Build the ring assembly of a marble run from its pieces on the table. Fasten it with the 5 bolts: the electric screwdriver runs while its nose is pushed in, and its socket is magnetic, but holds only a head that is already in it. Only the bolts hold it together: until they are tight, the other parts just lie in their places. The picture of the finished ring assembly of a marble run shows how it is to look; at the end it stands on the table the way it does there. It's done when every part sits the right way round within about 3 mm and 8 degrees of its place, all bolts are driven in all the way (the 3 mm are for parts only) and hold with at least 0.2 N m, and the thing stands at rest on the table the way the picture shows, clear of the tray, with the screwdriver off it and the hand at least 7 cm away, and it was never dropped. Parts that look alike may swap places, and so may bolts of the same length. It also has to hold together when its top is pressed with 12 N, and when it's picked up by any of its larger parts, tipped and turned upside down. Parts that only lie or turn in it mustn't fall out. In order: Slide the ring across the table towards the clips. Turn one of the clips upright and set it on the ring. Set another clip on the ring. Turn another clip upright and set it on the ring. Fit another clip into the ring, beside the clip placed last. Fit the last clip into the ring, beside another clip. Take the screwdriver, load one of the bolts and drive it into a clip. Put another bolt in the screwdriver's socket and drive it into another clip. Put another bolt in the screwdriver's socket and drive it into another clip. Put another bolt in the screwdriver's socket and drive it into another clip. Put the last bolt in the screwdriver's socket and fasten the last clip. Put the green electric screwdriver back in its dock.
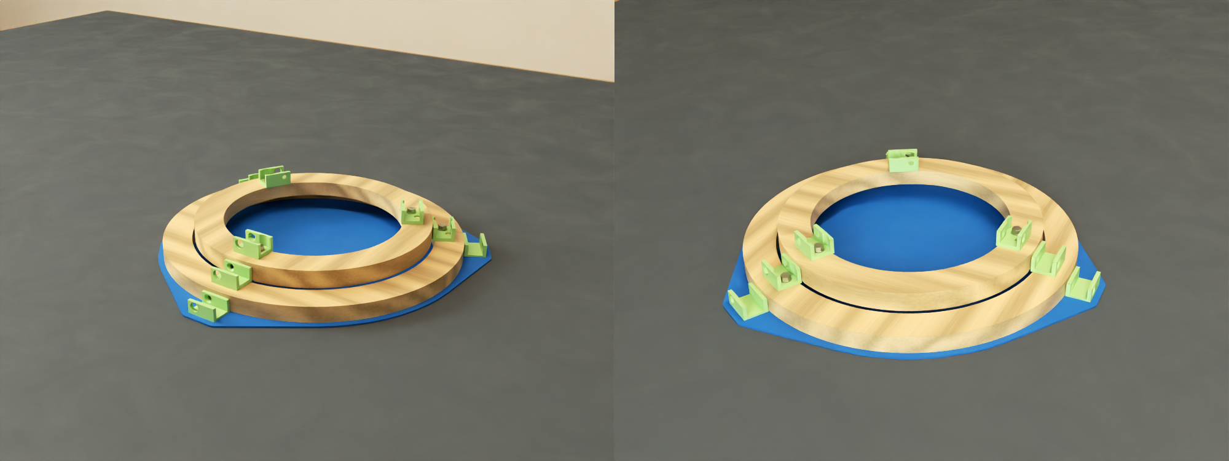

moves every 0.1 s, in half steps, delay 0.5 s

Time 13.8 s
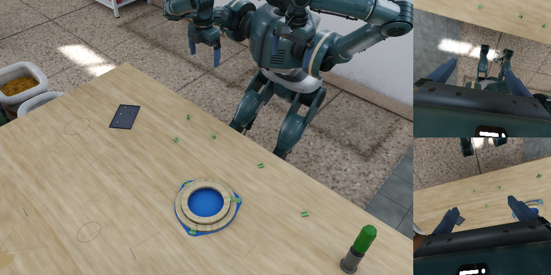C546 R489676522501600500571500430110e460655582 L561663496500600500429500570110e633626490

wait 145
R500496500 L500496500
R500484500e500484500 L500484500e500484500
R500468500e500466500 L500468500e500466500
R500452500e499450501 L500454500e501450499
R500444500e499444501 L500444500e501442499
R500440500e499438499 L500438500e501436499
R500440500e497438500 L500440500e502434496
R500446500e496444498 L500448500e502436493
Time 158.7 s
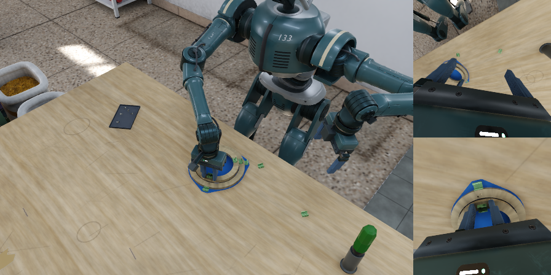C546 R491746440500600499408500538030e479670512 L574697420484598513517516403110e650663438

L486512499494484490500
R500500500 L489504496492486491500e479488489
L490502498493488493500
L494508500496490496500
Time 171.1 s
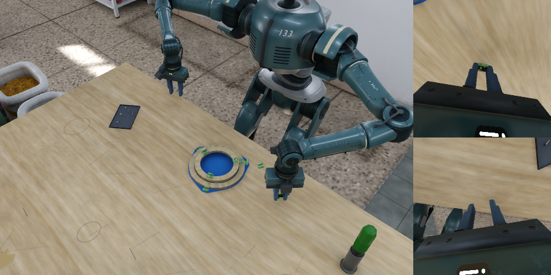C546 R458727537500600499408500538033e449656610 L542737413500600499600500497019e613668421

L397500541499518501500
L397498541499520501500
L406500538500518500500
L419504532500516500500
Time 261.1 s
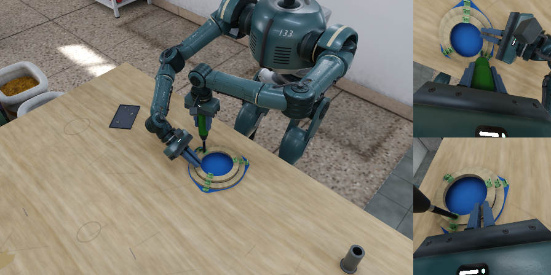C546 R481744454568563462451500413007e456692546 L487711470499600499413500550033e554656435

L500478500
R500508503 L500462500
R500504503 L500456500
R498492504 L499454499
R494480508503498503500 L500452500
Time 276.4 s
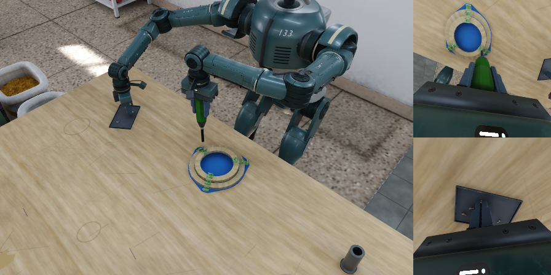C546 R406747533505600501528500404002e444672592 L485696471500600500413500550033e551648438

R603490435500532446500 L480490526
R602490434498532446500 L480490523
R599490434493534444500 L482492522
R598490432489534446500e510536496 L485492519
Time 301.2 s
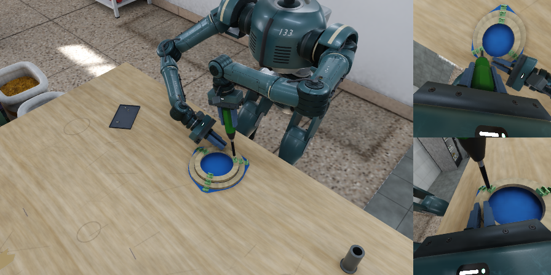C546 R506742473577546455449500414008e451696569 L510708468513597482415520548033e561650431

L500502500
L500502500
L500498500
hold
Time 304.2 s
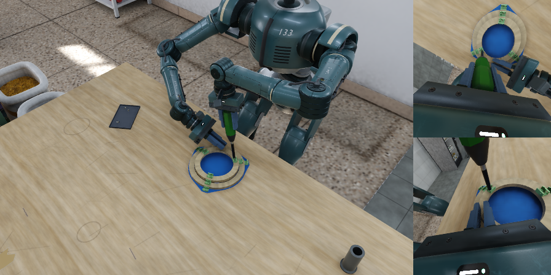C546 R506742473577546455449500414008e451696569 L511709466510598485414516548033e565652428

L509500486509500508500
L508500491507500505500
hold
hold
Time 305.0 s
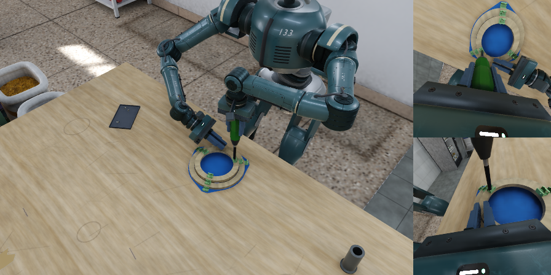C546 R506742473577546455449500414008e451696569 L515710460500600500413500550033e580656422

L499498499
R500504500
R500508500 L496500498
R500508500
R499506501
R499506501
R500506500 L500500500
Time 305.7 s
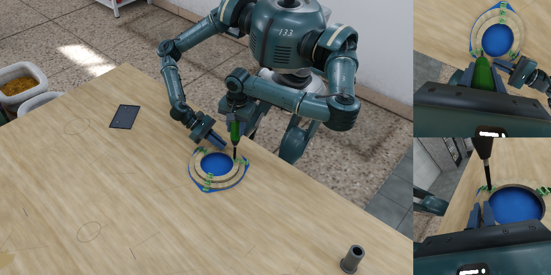C546 R506742473577546455449500414008e451696569 L514710460500600500413500550033e579656422

R500506500 L503500503
L505500503
R500504500 L507500502
R500506500 L507500502
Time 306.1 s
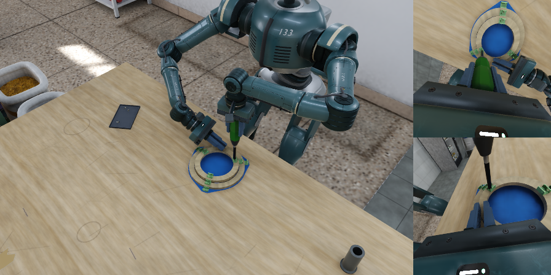C546 R506743473577546455449500414008e452697569 L514710460501600501413500550033e579656423

hold
R500506503 L501502499
L497502497
L497502497
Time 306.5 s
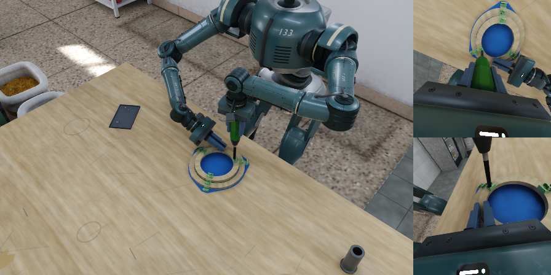C546 R506744473577546455449500414008e452697569 L515710461499600500413500550033e580656422

hold
L499504499
L500506500
L500508500
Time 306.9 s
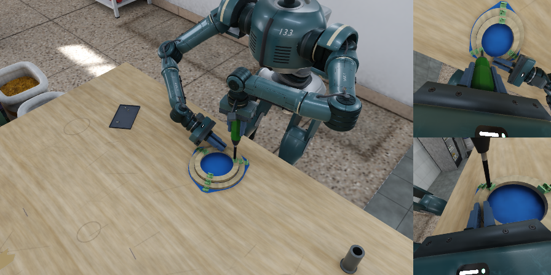C546 R505744473577545455449500414008e452697569 L515710460499600500413499550033e580656422

L500508500
L500508500
hold
hold
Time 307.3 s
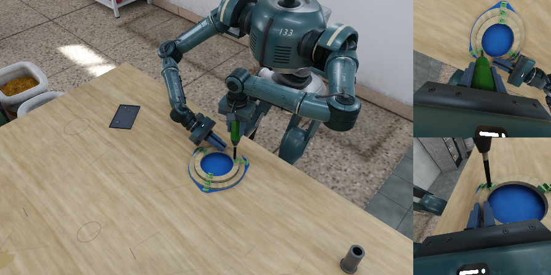C546 R506744473577545455449500414008e452697569 L515710460500600500413500550033e580656422

hold
L500508500
hold
hold
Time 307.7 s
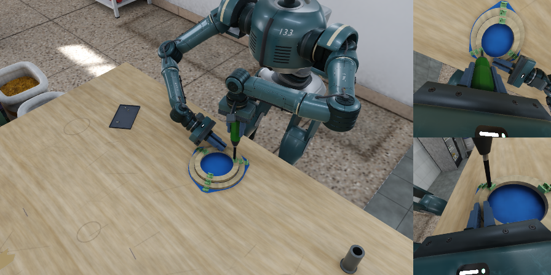C546 R506744473577545455449500414008e452697569 L515710460499600500413499550033e580656422

hold
hold
L500508500
hold
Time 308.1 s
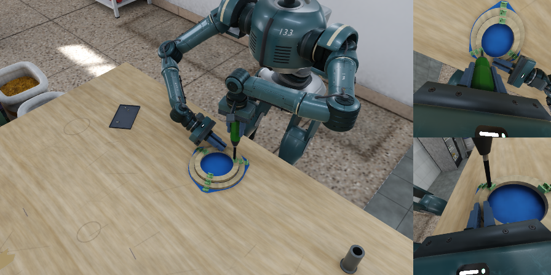C546 R506744473577545455449500414008e452697569 L515711460500600500413500550033e580656422

hold
L501508499
hold
hold
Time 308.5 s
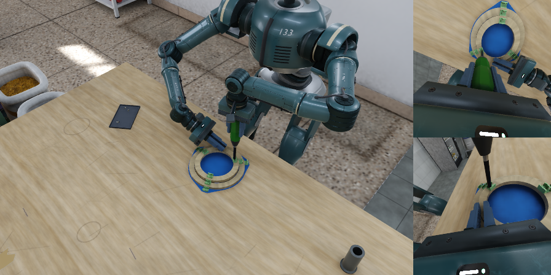C546 R506744473577545455449500414008e452697569 L515711460500600500413500550033e579656422

L500508500
hold
hold
hold
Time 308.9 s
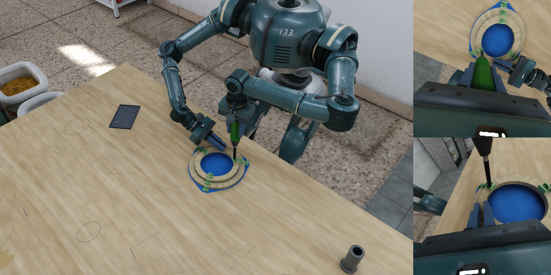C546 R506744473577545455449500414008e452697569 L515711460499600500413499550033e580656422

L501508499
hold
L500510500
hold
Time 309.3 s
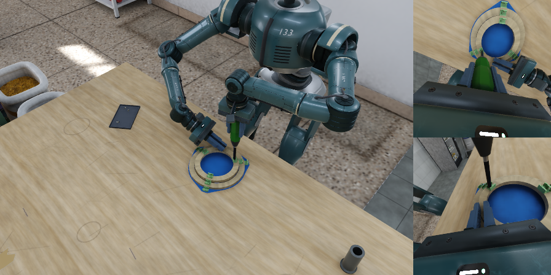C546 R506744473577545455449500414008e452697569 L515711460500600500413500550033e580656422

hold
hold
hold
hold
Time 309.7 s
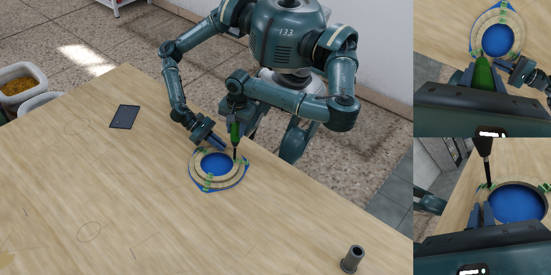C546 R506744473577545455449500414008e452697569 L515711460499600500413499550033e580657422

hold
hold
hold
hold
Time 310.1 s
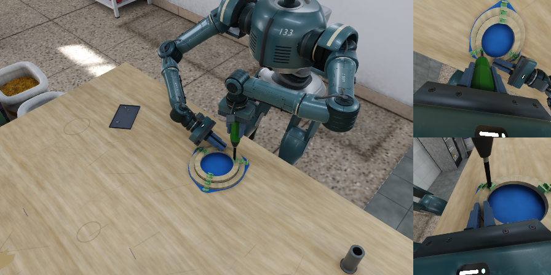C546 R506744473577545455449500414008e452697569 L515711460500600500413500550033e579657422

hold
hold
L501508499500500500500
hold
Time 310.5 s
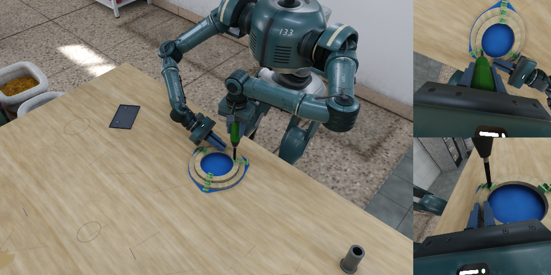C546 R506744473577545455449500414008e452697569 L515711460500600500413500550033e579657422

hold
hold
hold
hold
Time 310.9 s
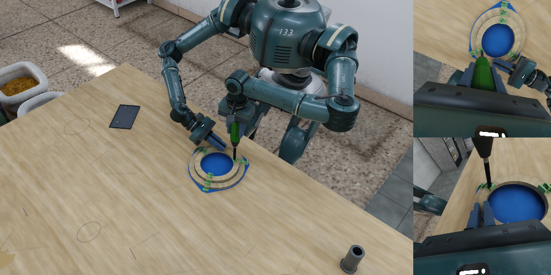C546 R506744473577545455449500414008e452697569 L515712460500600500413500549033e580657422

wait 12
R500508500
hold
R500510500 L500506500
L500504500
L500502500
L500496500
L500490500
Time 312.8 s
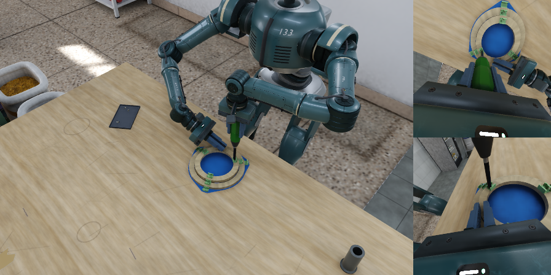C546 R506744473577545455449500414008e452697569 L515712460499600500413499549033e580657422

R500510503 L500482500
R500508503 L500470500
R500504503 L500458500
R498496504 L499454499
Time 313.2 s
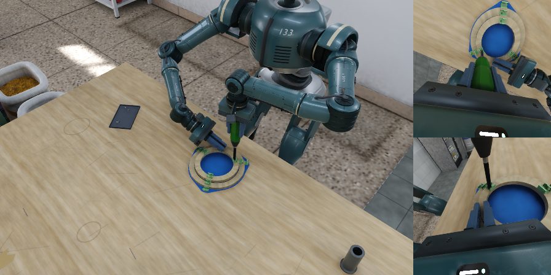C546 R506744473577545455449500414008e452697569 L515711460499600500413499549033e580656422

R496484504503500503500 L499450499
R483470507502500506500 L500454500
R459464517505498512500 L500466500
R435466529509496516500 L500480500
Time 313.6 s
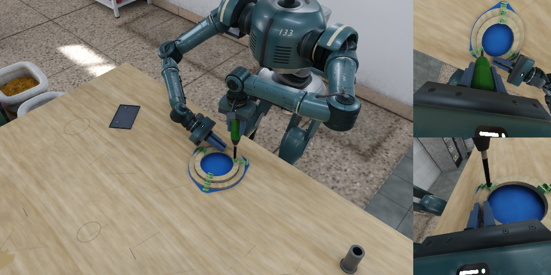C546 R506744473577545455449500414008e452697569 L515707460500600500413500549033e580654422

R416474537512494519500
R402484544513494523500
R394494549514494525500
R391502549515492526500e486456520
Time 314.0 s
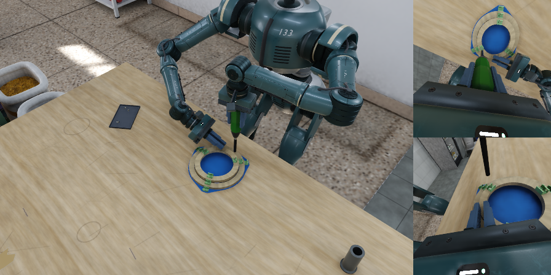C546 R503740474575548455449500414008e449692571 L515698460500600500413500549033e580650423

R388506549514492528500
R388506549514492528500
R389506547514494528500
R389506547514494528500
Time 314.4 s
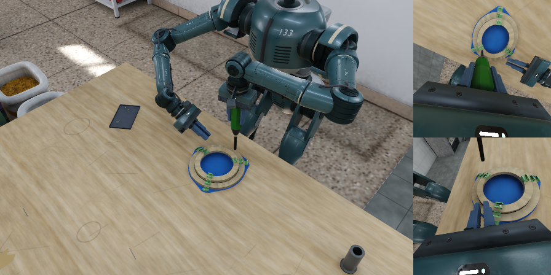C546 R485735483568563463452500412008e445682577 L515696460500600500413500549033e580650423

R388506549512494529500
R389506550512492529500e496474501
R388506549512492529500
R388504546511494528500
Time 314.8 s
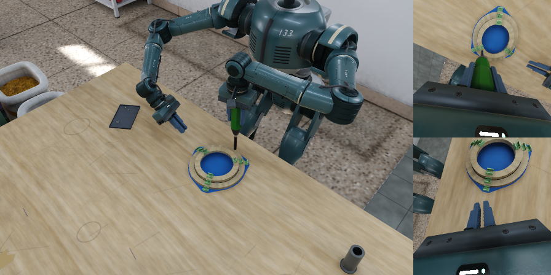C546 R461736493556578473457500410008e443675580 L515696460500600500413500549033e580650423

R387504547511494528500
R387504547512494529500
R388508549511494530500
R389514547510494529500
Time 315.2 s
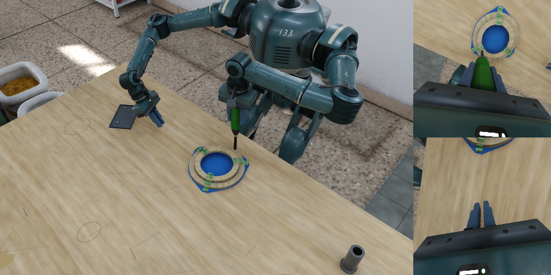C546 R438737503540590483462500408008e443671580 L515696460500600500413500549033e580650423

R397522543508494527500
R410528534508494525500
R435532526506496519500
R459528515503496513500
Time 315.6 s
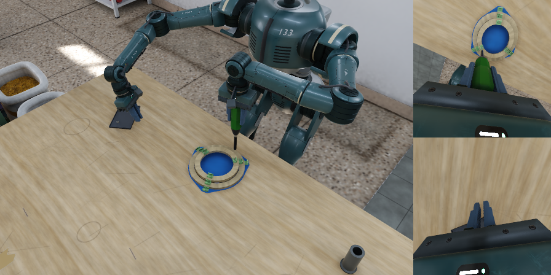C546 R414738513522597492466500406008e442669579 L515696460500600500413500549033e580650423

R483522507
R494512500
hold
hold
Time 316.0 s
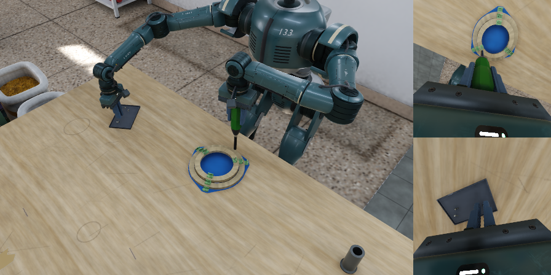C546 R394742522505600499469500405008e443670574 L515696460500600500413500549033e580650423

hold
hold
hold
hold
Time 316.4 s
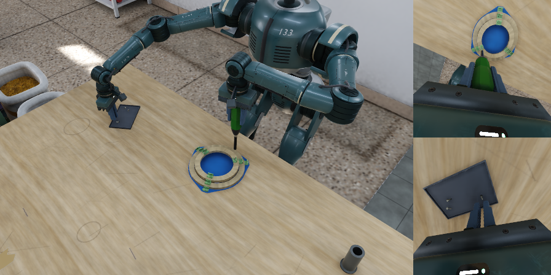C546 R390746523501600500471500404008e443672573 L515696460500600500413500549033e580650423

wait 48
R500504500
R500508500
R501510499
R501512499500498500500
R500512500
R500512500500498500500
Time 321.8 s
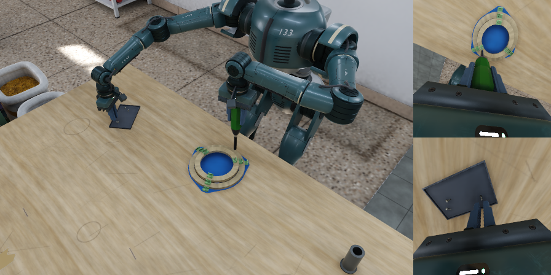C546 R390746523501600500471500404008e443672573 L515696460500600500413500549033e580650423

R500508500
R501508499
R501508499
R500506500
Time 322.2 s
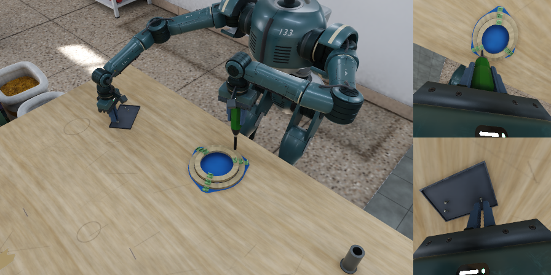C546 R390749523501600500472500404008e443673572 L515696460500600500413500549033e580650423

R500506500
R500506500
hold
R500506500
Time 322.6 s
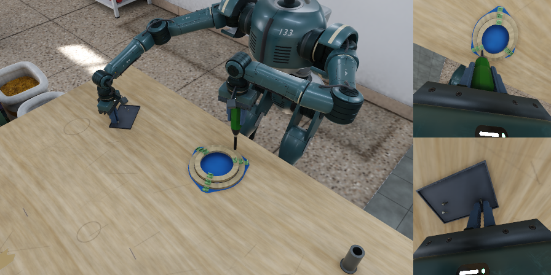C546 R391751522501600500472500404008e443674571 L515696460500600500413500549033e580650423

R500508500
R500500500
hold
hold
hold
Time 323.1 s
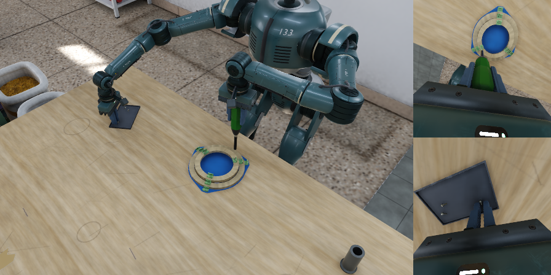C546 R391751522501600500472500404008e443674571 L515696460500600500413500549033e580650423

hold
hold
R499500501500500500492
hold
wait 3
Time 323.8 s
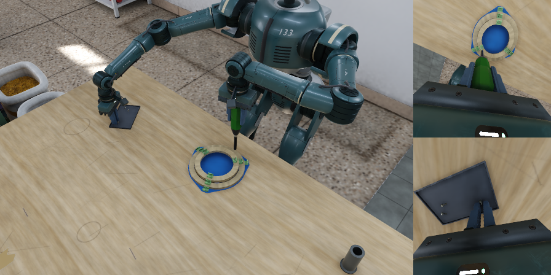C546 R391751522501600500472500404008e443674571 L515696460500600500413500549033e580650423

hold
hold
hold
hold
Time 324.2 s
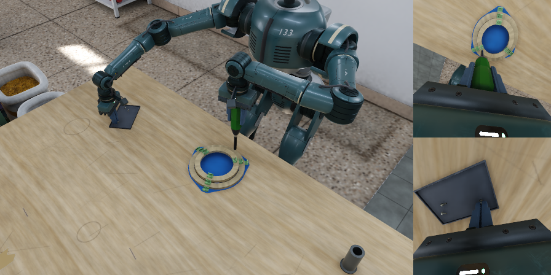C546 R390751522501600500472500404002e443674571 L515696460500600500413500549033e580650423

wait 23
L499498501
R501496501 L493498504
R504488499499500499500 L485498508
R514476495498500494500 L478496514
R532464488497502487500 L471496518
R555452478493504477500 L462496523
R578448468489506467500 L453494528
R599456461487508458500 L446494532
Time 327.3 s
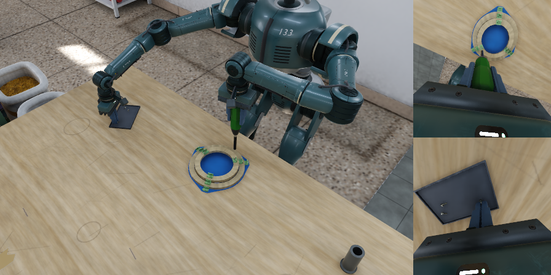C546 R391751523501600500472500404002e443674572 L514696461500600500413500549033e578650423

R609468457484508452500 L440494535
R615482452482508449500 L438494536
R618490449482508449500 L437492537
R618492449480510448500 L437490537
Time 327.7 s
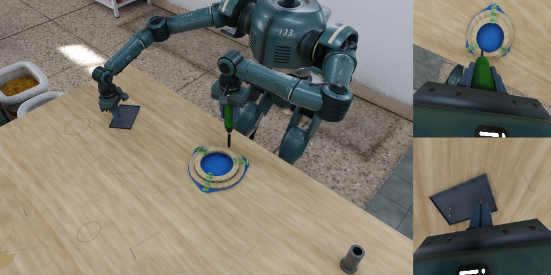C546 R399743519512599495470499405002e443671575 L507696465500600500413500549033e569649427

R616492450479510449500 L440488535
R615492449479510449500 L444486533
R616492447477510450500e512540508 L448486532
R615494449476510452500 L454488527
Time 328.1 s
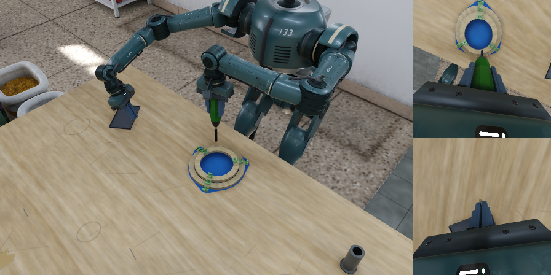C546 R421737510543589483465499407002e443674578 L495695472500600500413500549033e556648434

R609498451476510452500 L462490523
R602506455477510453500 L472498517
R587512463480508462500 L482502510
R564512473485506474500 L491506505
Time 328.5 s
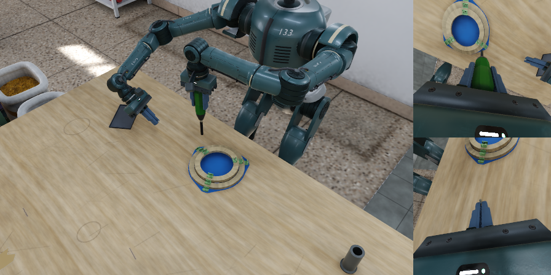C546 R445735499569565468458500409002e445682580 L482693479500600500413500549033e546647443

R539506484491504484500 L496506504
R517502493495502491500 L497506503
R506502498 L500504500
R500502500
